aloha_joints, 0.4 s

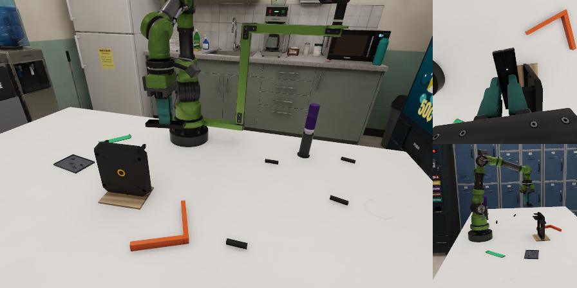R joints -33 2 -23 108 -22 83 67, 334 68 229, 0 2 -100, 99 14 0, 15. Camera 877 353 468, -86 -22 -47, -26 96 3
[-0.581, 0.041, -0.405, 1.876, -0.382, 1.457, 1.175, 0.16]

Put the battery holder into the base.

[-0.408, 0.133, -0.515, 1.845, -0.315, 1.404, 0.933, 0.11]
